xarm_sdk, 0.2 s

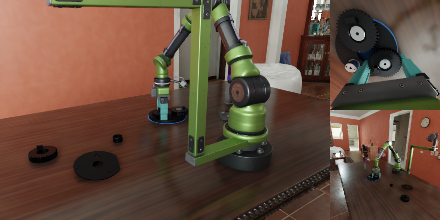R 404 47 793, 0 1 -100, -92 40 0, 83. Camera -494 604 1175, 80 -51 -33, -54 -84 0
arm.set_servo_cartesian([403.5, 47.2, 793.1, 179.8, 0.3, -113.3])
arm.set_gripper_position(754)

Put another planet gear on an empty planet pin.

arm.set_servo_cartesian([403.5, 47.2, 791.1, 179.8, 0.3, -113.3])
arm.set_gripper_position(664)
